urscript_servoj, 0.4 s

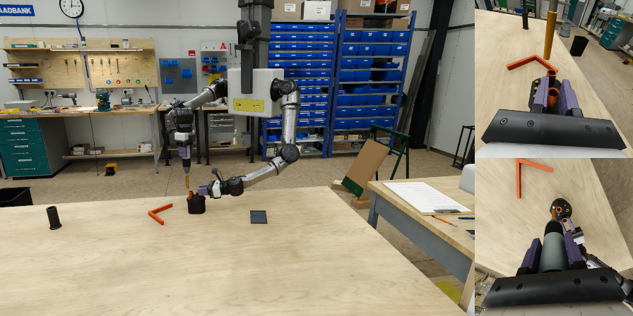R joints 70 11 -68 70 65 -99 -46, 613 -39 310, 1 -2 -100, -99 -16 -1, 37. L joints 29 16 -50 64 -52 32 -102, 572 6 112, 40 -90 -17, -91 -41 0, 20. Torso joints 462. Base. Camera 1534 801 689, -81 -49 -32, -52 86 -1
servoj([1.2276, 0.1923, -1.1939, 1.2168, 1.1283, -1.7341, -0.8090]) # right
rq_move(154) # right
servoj([0.5092, 0.2842, -0.8652, 1.1115, -0.9042, 0.5605, -1.7821]) # left
rq_move(201) # left
set_torso([0.462])
set_base([0.000, 0.000, 0.0000])

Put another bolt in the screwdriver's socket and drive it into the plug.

servoj([1.2285, 0.1920, -1.1934, 1.2163, 1.1285, -1.7342, -0.8102]) # right
rq_move(254) # right
rq_move(160) # left
